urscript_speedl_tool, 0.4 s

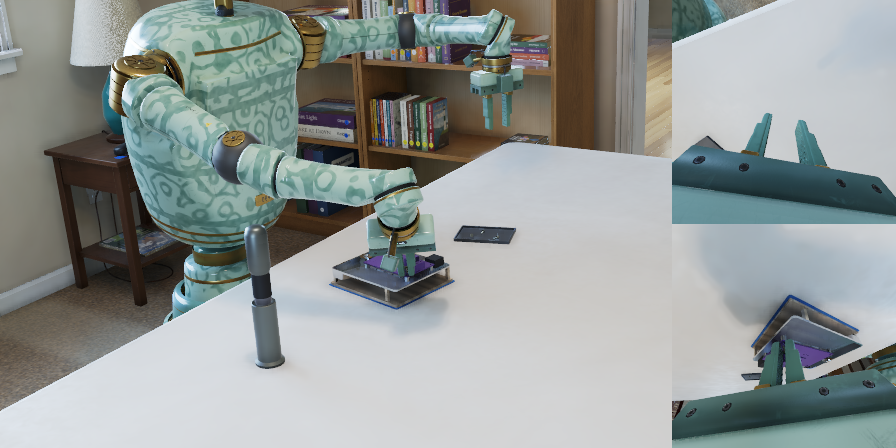R 71 652 1560, 7 84 53, -100 4 7, 6. L 326 554 2144, 0 100 0, 93 0 38, 34. Base. Camera 1476, -3 34 94, 100 8 0

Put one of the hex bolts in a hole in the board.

speedl(in_tool([0.007, 0.002, 0.006, 0.00, 0.03, 0.18]), a=5) # right
rq_move(243) # right
speedl(in_tool([0.000, 0.000, 0.000, 0.00, 0.00, 0.00]), a=5) # left
rq_move(177) # left
set_base([0.000, 0.000, 0.000])
